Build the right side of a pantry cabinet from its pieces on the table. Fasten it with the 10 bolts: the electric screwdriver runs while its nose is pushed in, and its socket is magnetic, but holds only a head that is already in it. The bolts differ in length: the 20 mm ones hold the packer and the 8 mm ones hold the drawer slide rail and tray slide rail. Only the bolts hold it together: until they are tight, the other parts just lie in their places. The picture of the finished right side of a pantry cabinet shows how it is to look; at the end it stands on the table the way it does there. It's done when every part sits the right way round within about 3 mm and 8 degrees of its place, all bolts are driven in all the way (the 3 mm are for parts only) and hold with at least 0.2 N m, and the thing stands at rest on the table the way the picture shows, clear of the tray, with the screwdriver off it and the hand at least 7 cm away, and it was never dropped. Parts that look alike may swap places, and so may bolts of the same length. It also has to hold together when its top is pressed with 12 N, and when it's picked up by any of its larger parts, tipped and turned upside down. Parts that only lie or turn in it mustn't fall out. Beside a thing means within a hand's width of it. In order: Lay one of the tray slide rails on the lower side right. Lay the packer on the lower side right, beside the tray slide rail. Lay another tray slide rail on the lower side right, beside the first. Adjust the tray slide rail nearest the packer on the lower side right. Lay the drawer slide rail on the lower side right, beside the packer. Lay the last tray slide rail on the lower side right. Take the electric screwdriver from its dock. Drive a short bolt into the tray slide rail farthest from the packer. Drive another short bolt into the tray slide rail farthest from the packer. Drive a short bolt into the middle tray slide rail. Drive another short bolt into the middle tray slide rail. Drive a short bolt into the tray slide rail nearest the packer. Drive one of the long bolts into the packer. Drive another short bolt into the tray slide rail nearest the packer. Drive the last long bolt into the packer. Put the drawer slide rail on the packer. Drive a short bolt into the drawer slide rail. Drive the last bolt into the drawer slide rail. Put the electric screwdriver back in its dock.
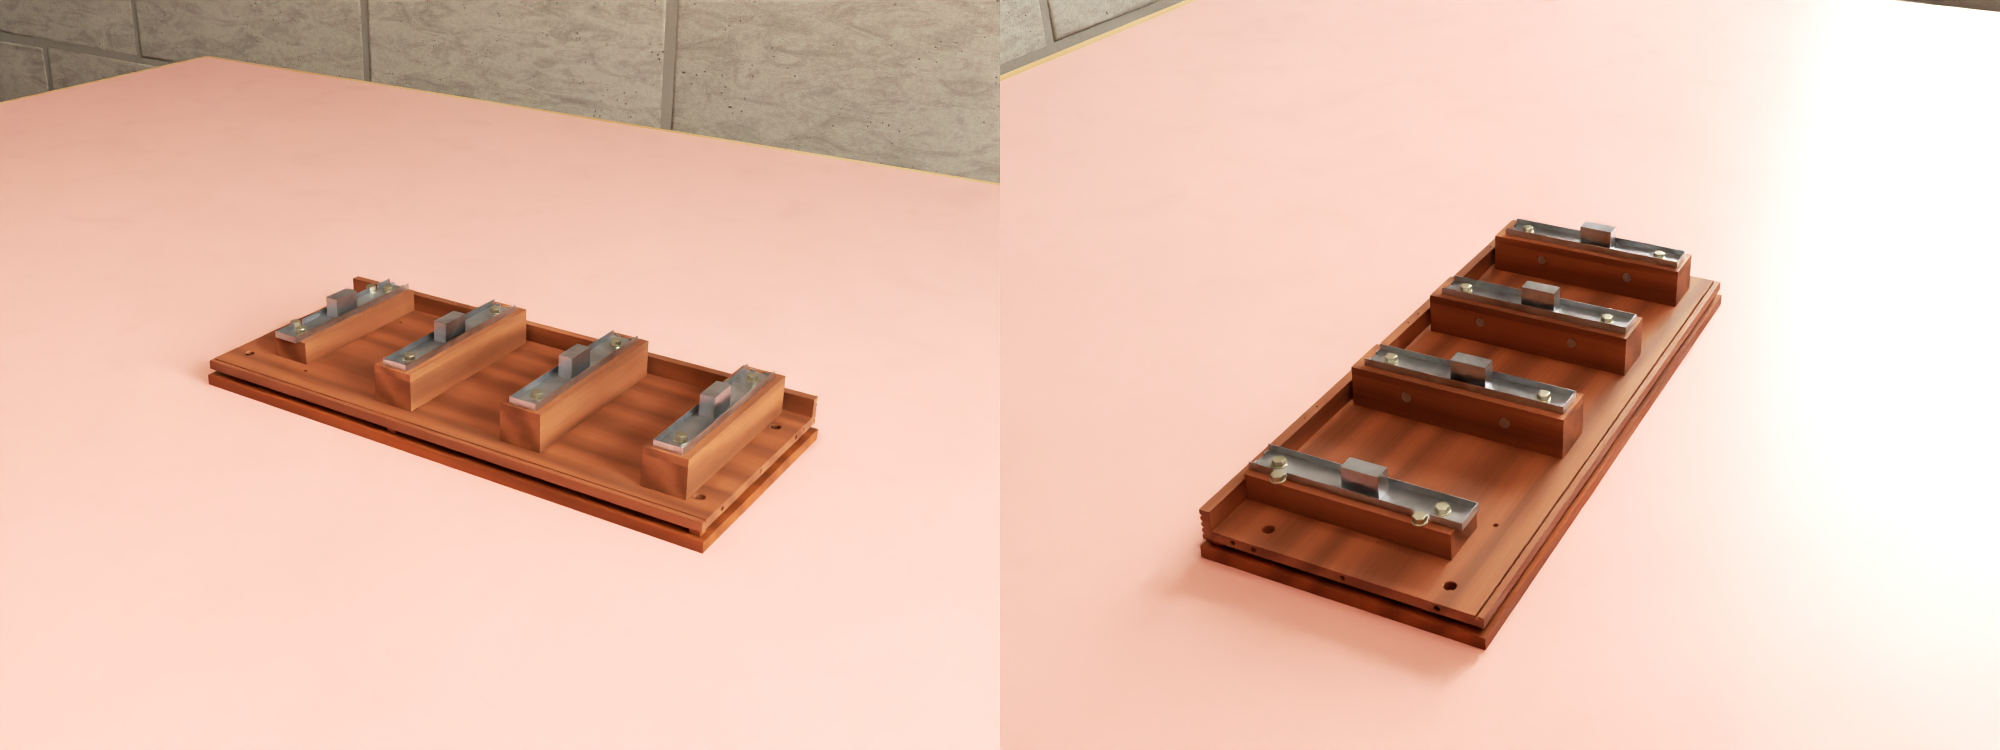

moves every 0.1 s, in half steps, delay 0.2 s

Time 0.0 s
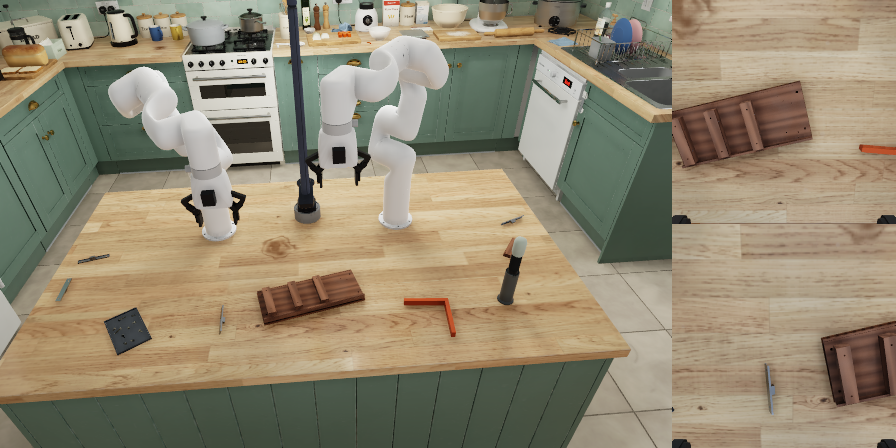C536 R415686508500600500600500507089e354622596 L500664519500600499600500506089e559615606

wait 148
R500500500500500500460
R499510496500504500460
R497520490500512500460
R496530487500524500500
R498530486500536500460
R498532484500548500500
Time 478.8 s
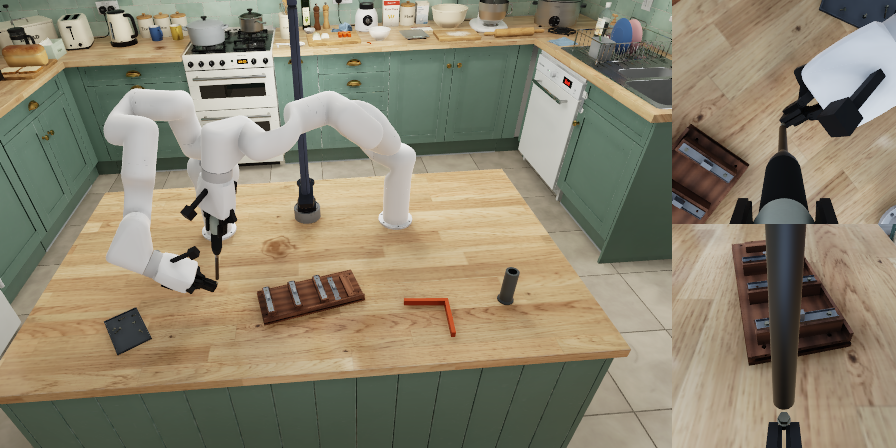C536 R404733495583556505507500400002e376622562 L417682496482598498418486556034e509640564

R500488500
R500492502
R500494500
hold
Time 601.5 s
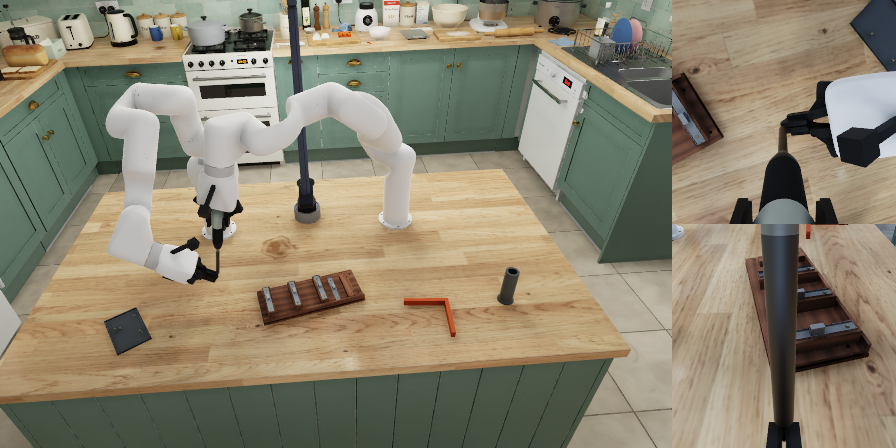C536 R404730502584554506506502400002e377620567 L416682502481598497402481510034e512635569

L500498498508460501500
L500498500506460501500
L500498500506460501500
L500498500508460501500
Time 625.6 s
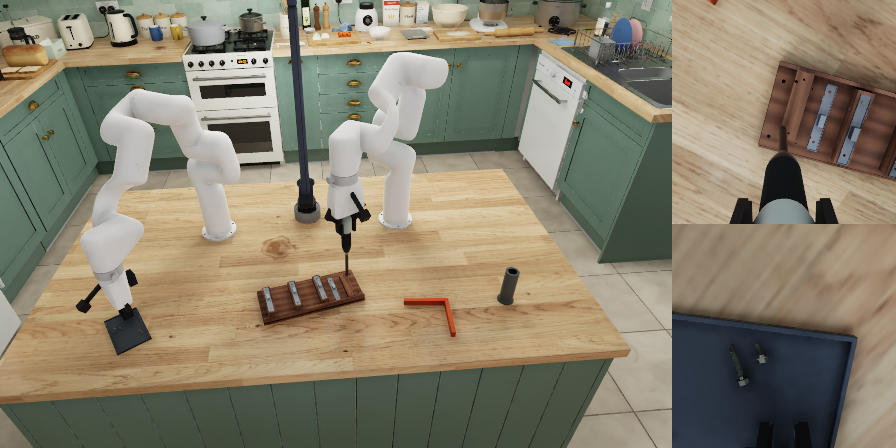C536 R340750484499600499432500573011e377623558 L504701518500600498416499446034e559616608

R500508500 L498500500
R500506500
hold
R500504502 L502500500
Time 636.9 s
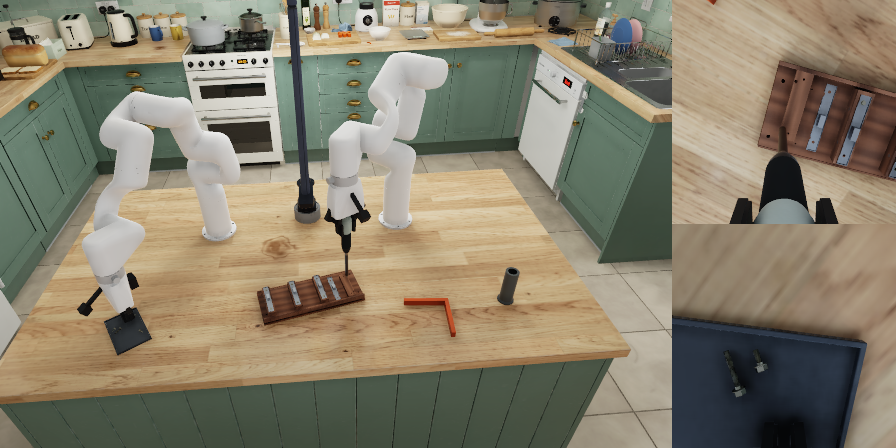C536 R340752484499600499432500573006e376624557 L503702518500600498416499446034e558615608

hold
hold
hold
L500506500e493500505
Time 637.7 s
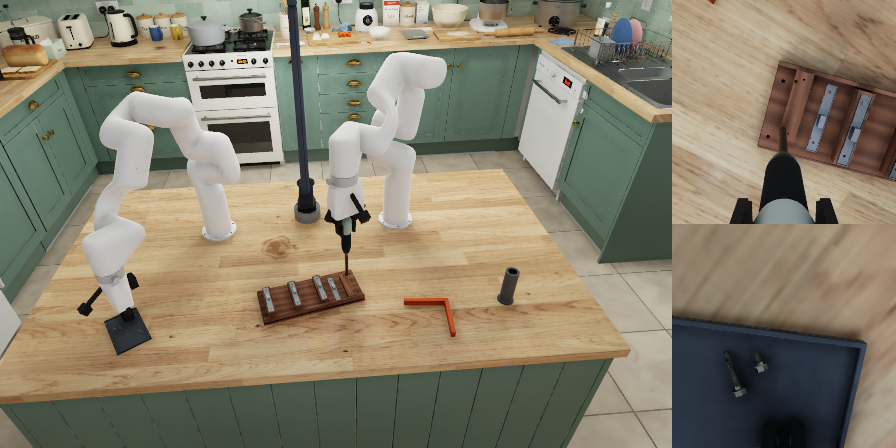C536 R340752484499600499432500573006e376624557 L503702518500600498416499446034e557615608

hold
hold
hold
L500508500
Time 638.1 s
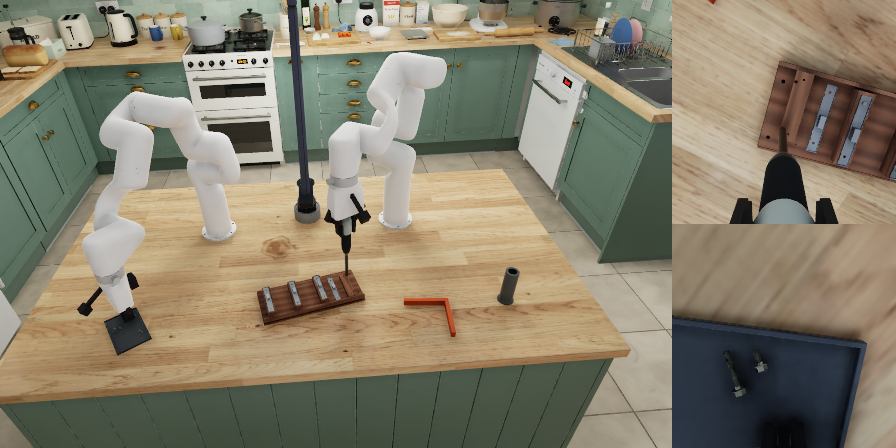C536 R340752484499600499432500573006e376624557 L503702518500600498416499446034e558615608

hold
hold
hold
L500508502
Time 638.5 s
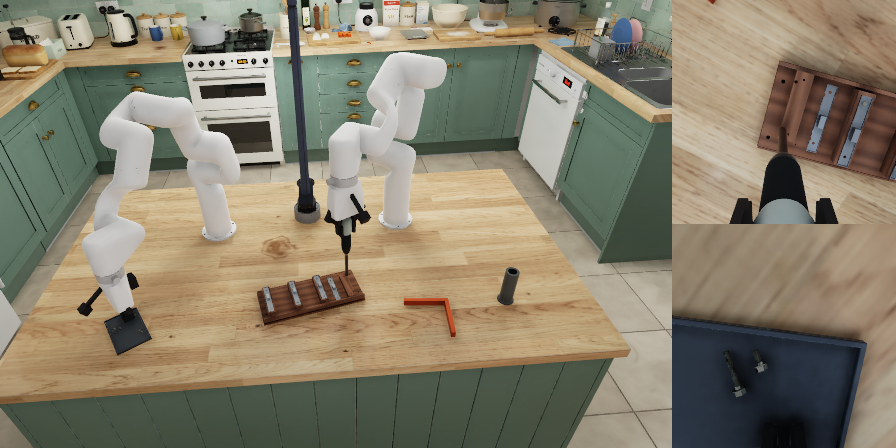C536 R340752484499600499432500573006e376624557 L503702518500600498416499446034e557615608

R500496500
R500486498
R501478492500496500500
R505480478500490500500 L500508500
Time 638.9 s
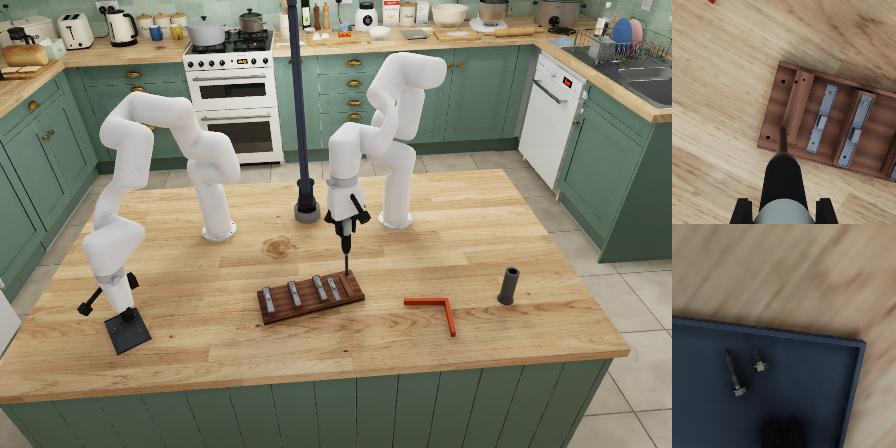C536 R340751484499600499432500573006e377624557 L503703518500600498416499446034e557615608

R510486465500480500500
R513494459500470500500
R509498459500464500500 L500508502
R509504459500464500500
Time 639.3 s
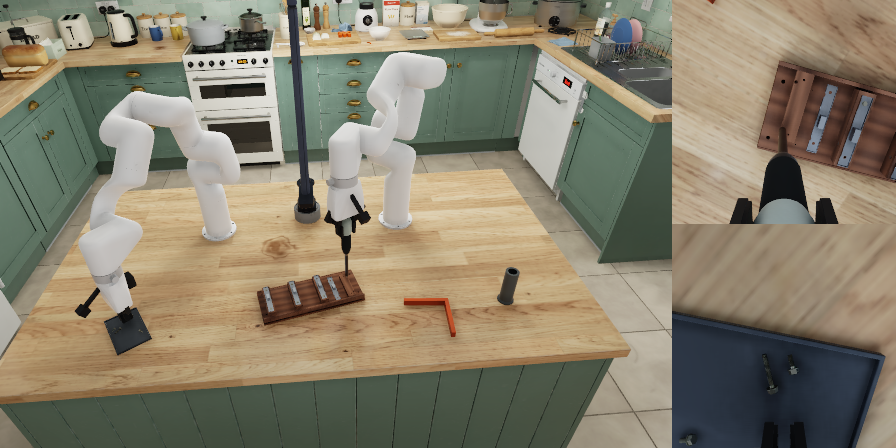C536 R342748478499600498423500564006e377624556 L503703518500600498416499446034e557615608

R509508463500472500500
R508514471500482500500
R502518484
R501518494 L500508502
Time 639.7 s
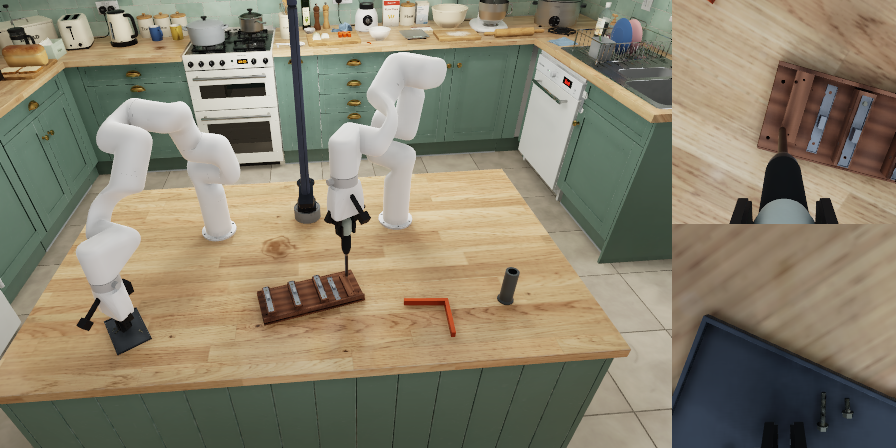C536 R343749471499600499412500547006e376627551 L503703518500600498416499446034e557615608

R500512496
R502506498
R500502500500498500514 L500508500
R500500502500498500507
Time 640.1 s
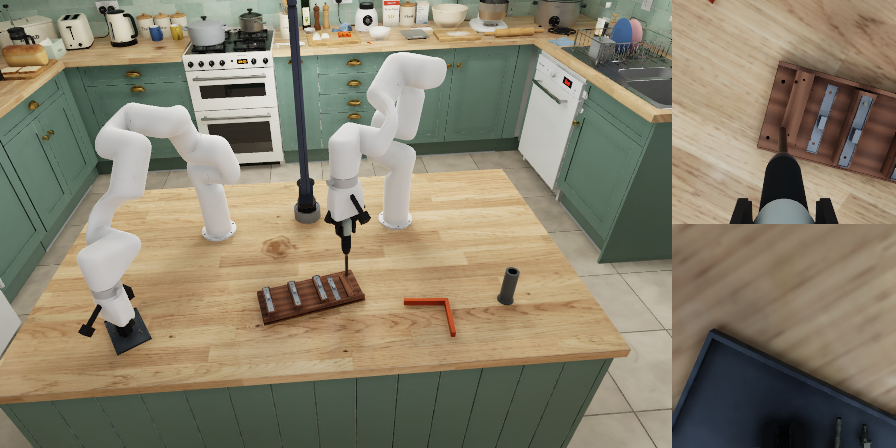C536 R344752470499600499411500546006e375629549 L503703518500600498416499446034e557615608

hold
R500500500 L500508502
hold
hold
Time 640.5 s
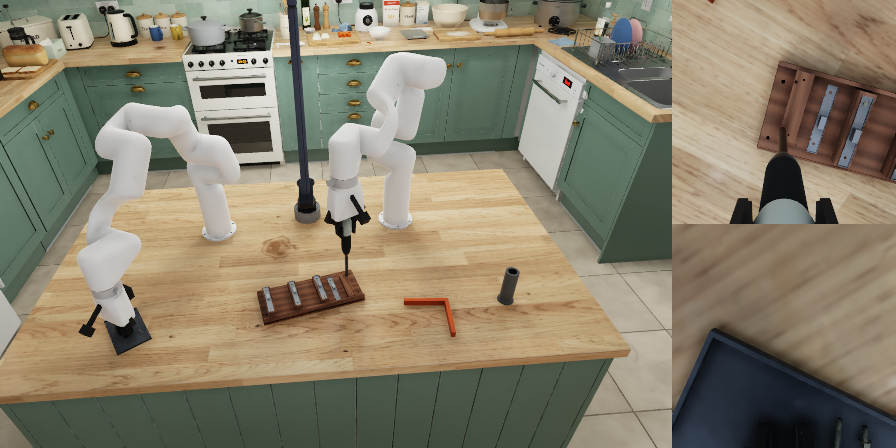C536 R344752470499600499411500545013e375629550 L503703518500600498416499446034e557615608

hold
L500508502
R500496500500500500496
R502488500
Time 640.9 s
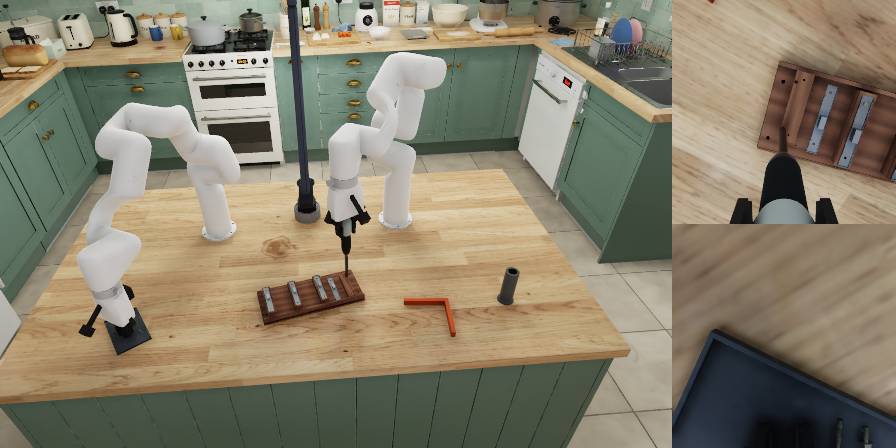C536 R344752470499600498411500545013e375629549 L503703518501600498416499446034e557615608

R505482509
R511484522502500498500 L500508500
R514492532504500497500
R514498532504500497500
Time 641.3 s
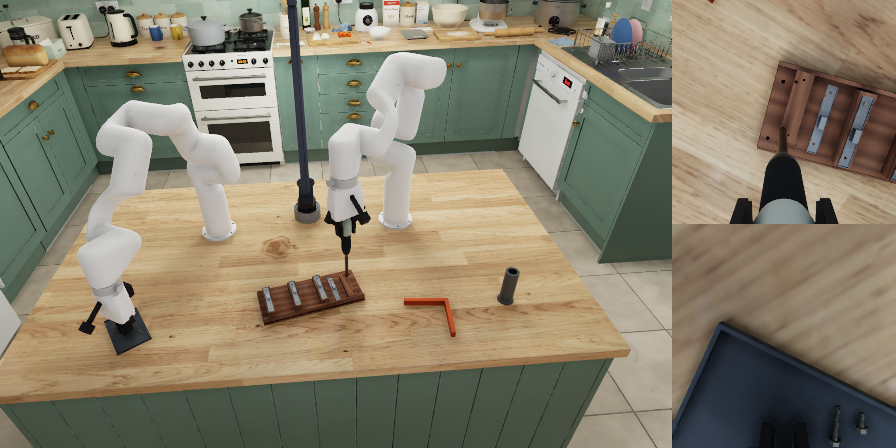C536 R345749472500600499411500545009e376627552 L503703518501600498416499446034e557615608

R511502524504498499500 L502508502
hold
R504500502
hold
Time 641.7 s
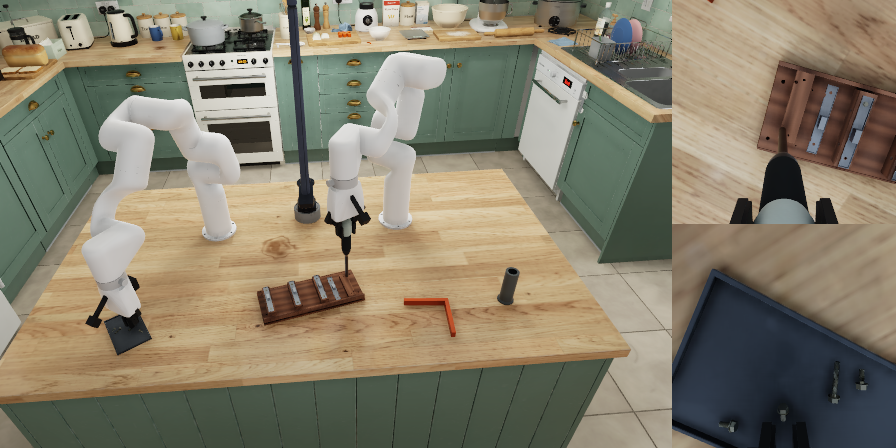C536 R347749477501600501410500545009e377625555 L504703518500600498416499446034e557615608

L500508502
hold
L500510502
hold
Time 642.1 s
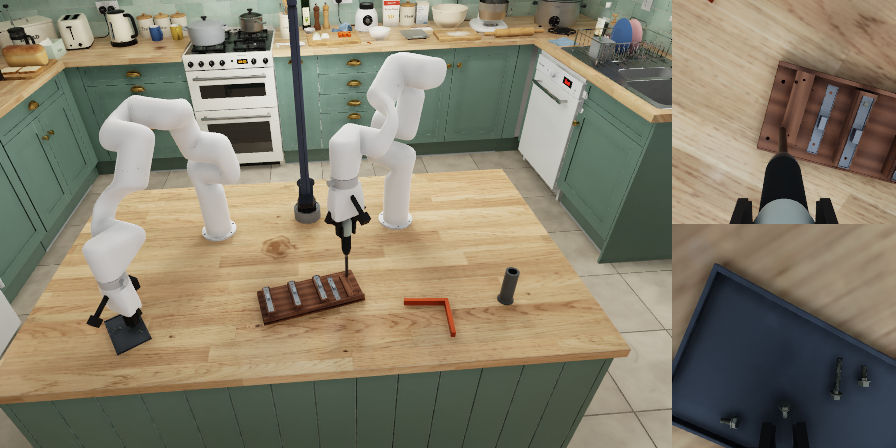C536 R347749477501600502411500545009e377625555 L504704518500600498416499446034e557615608

hold
hold
hold
hold
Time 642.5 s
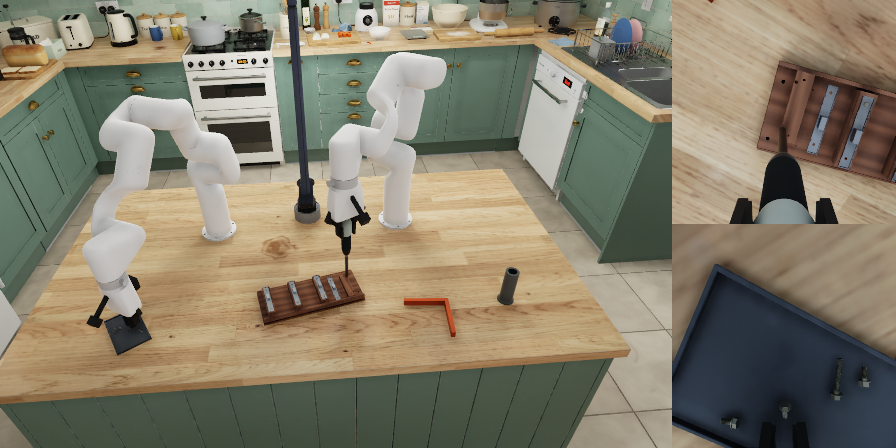C536 R347749477501600502411500545009e377625555 L503704518500600498416499446034e557615608

hold
L500510500
hold
hold
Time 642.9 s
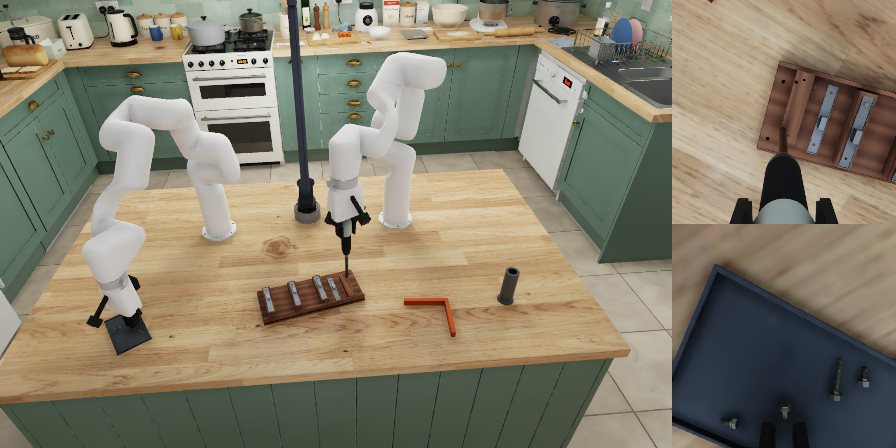C536 R347749477501600502411500545009e377625555 L503704518500600498416499446034e557615608

hold
L500508502
hold
hold
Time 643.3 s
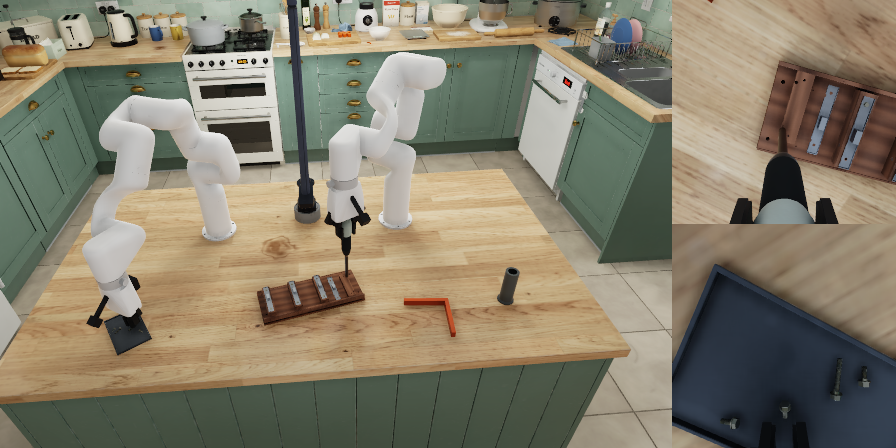C536 R347749477501600502411500545009e377625555 L503704517500600498416499446034e557615608

hold
hold
hold
hold
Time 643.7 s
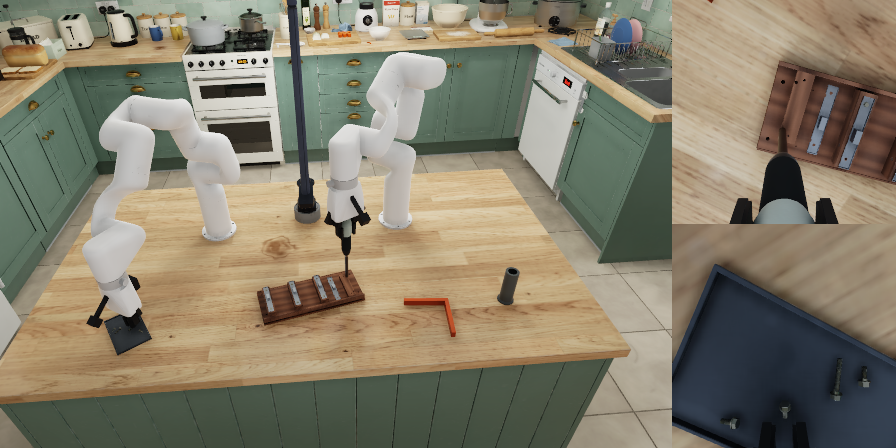C536 R347749477501600502411500545009e377625555 L503704518500600498416499446034e557615608

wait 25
R498504502
R498508502
R500512502
R502512500
R500510500
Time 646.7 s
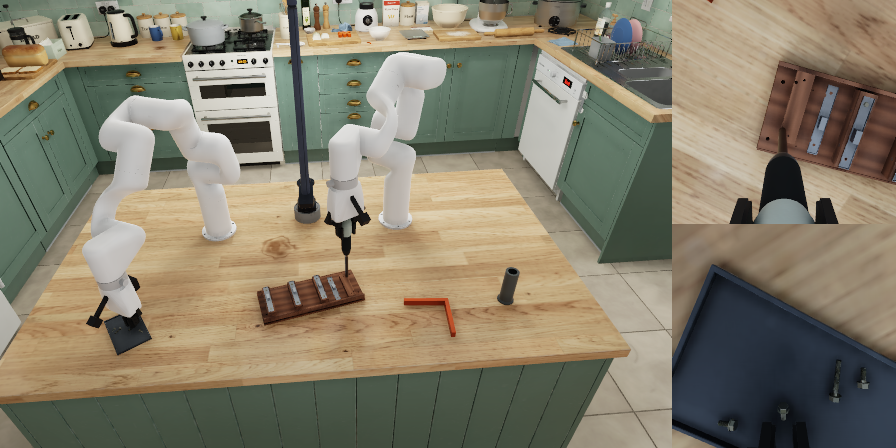C536 R347750477501600502411500545009e376625554 L503704518500600498416499446034e557615608

R500506500
R500502500
hold
hold
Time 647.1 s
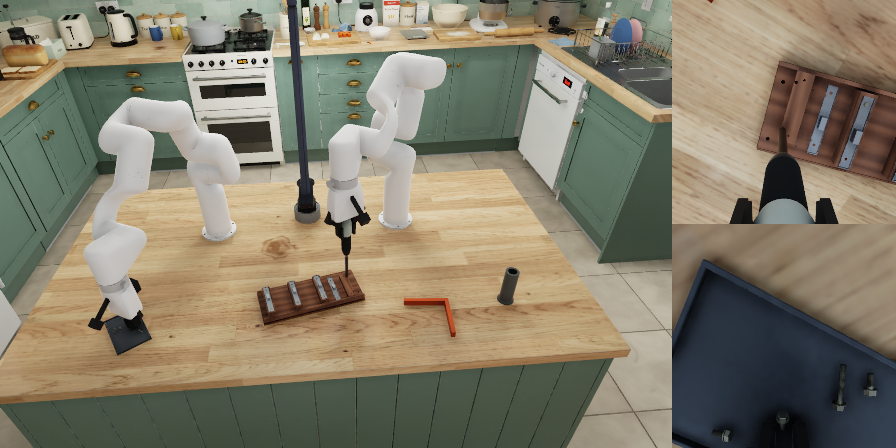C536 R347752477501600502411500545009e376626553 L503704518500600498416499446034e557615608

hold
hold
hold
hold
hold
hold
hold
hold
hold
hold
hold
hold
hold
hold
hold
R500502500
hold
R500502500
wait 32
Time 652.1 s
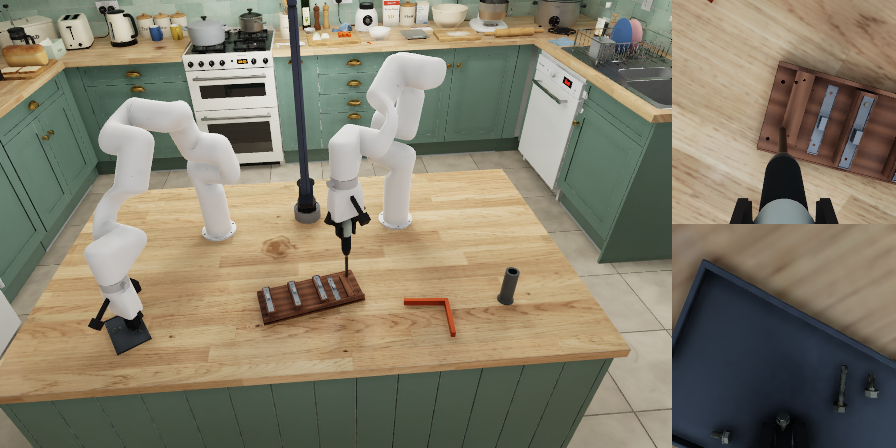C536 R347752477501600502411500545009e376626553 L503704518501600498416499446034e557615608

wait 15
R500502500500500500495
hold
hold
hold
R500500500500500500494
hold
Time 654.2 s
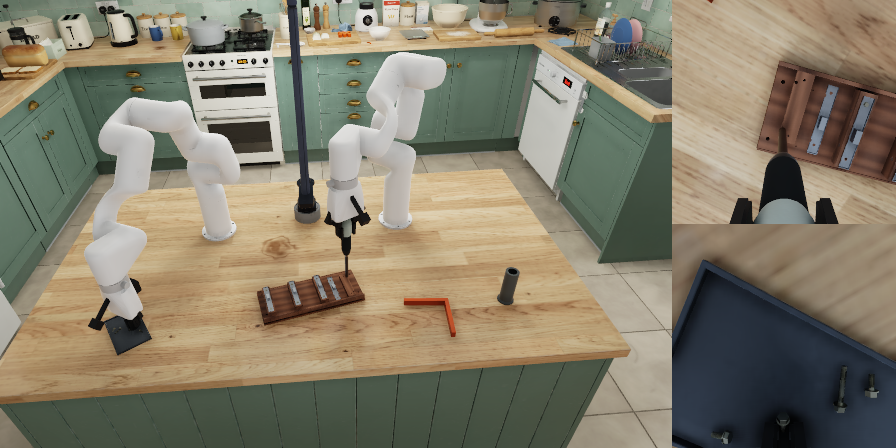C536 R347752477501600501411500545003e376626553 L503704518501600498416499446034e557615608

hold
hold
hold
hold
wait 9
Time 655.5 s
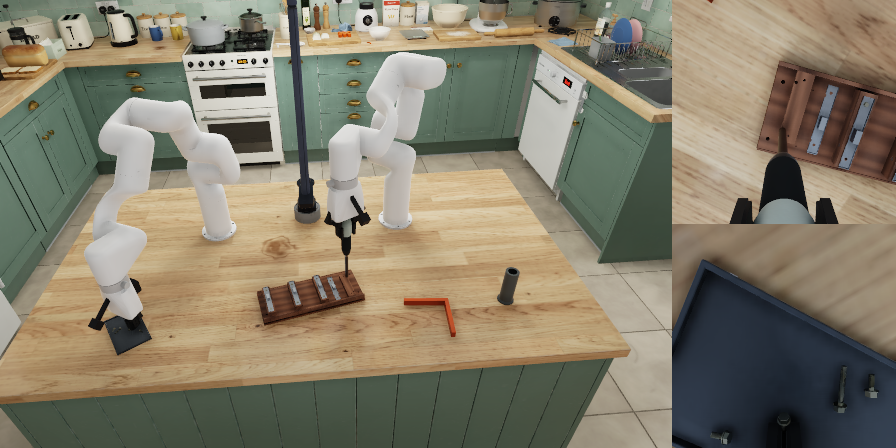C536 R347752477501600501411500545002e376626553 L503704518501600498416499446034e557615608

hold
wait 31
R500492500 L498506502500498500500
R500476500 L496502501500492498500
R500460500500498498500 L488500497503492494500
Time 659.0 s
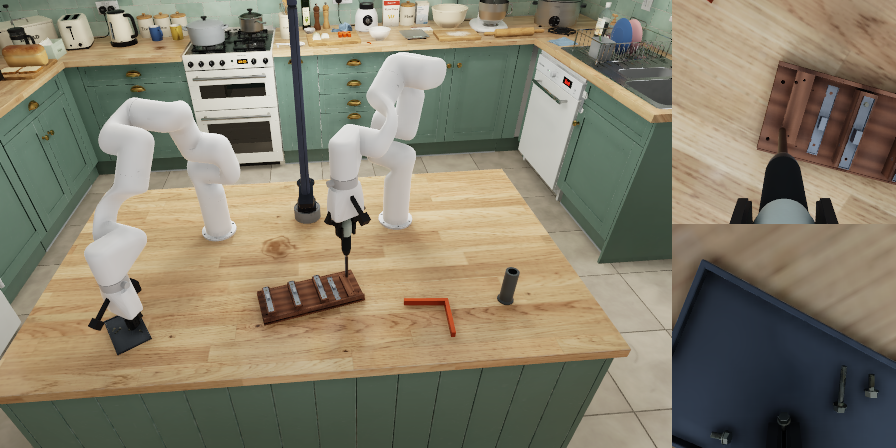C536 R347752477501600501411500545002e376626553 L503704518501600498416499446034e557615608

R503452504500494496500 L479502489507496489500
R509450507501484492500 L468504480512498481500
R517452508499472488500 L461506477513500477500
R523458513498462482500 L459508475515500476500
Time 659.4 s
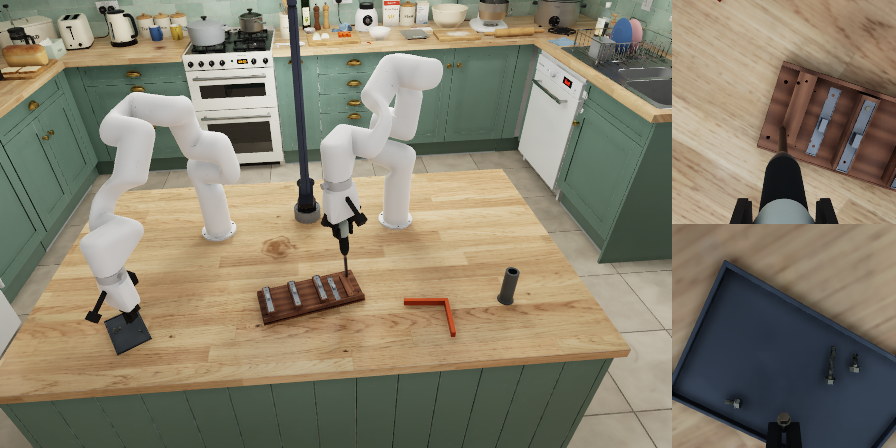C536 R348743478503600501408503540002e377623559 L500703515509600503419509443034e551615600

R528462520497452477500 L457512474515500476500
R535468523495446475500 L459514475515500476500
R542474521493444475500 L464516479513502477500
R543480524489442472500 L470512482512502481500
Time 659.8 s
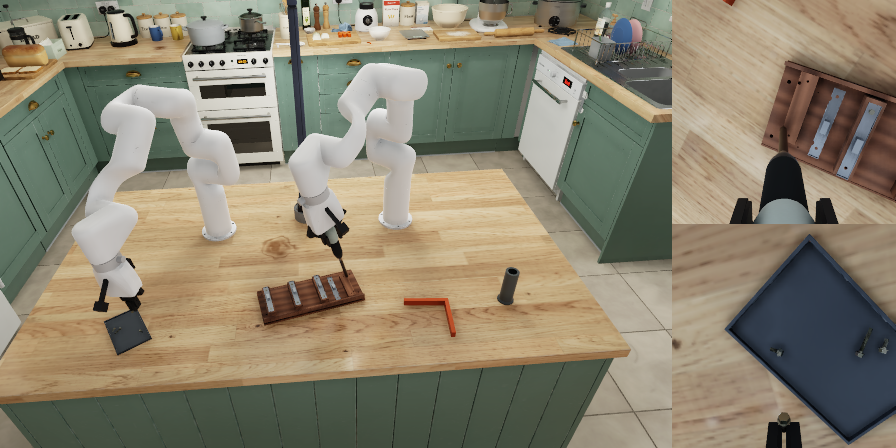C536 R354735481516599502402516509002e377620565 L492705510527595514422530445034e537618584

R545486524487444472500 L479508487508500487500
R547494526483446472500 L485494492505500491500
R549496526481446471500 L491474495
R547498528479446473500 L492448499500500502500
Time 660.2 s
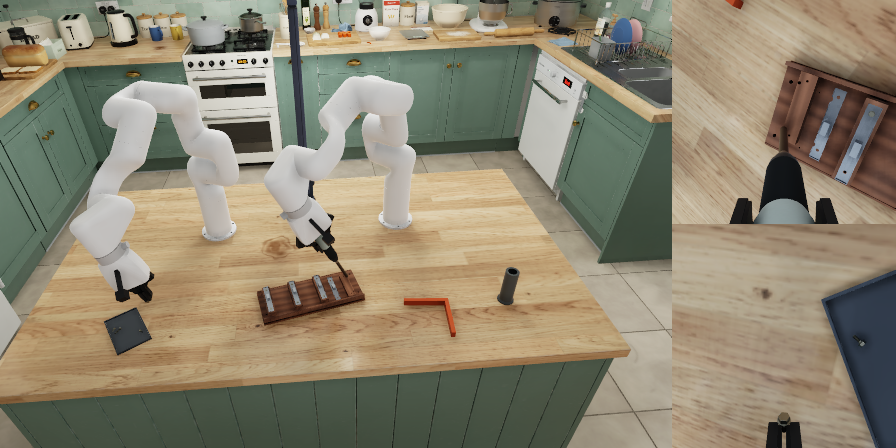C536 R363731486533594503411533468002e377619569 L487707507537591521426542448034e528624575

R549498528477448473500 L488424500497498508500
R549498528473450472500 L472414500494496513500
R547496528471450472500 L452416500491496521500
R547498528469450472500 L431428502488494529500
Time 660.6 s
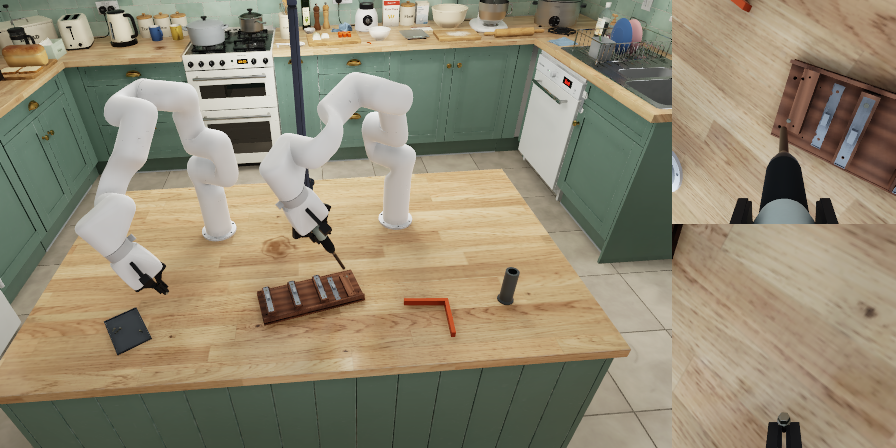C536 R373731492549587503436539433002e378618571 L484694507533593519425538446034e530623577

R549500528469452472500 L411442501485494536500
R547498526465456473500 L397460503485492540500
R545498526463458473500 L391470503485492542500
R545500528463458473500 L385476502484492544500
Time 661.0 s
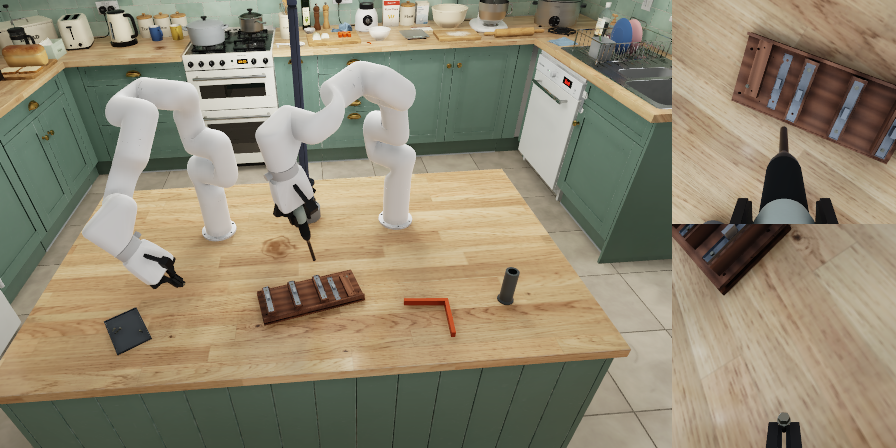C536 R382730498564577504470529409002e378618572 L467682508509599511421514440034e532621580

R543502530463462473500 L383478500484492544500
R543502528468468478500 L385484500487492541500
R543504528474476483500 L385490502487492537500
R540508519481484490500 L399504503490494529500
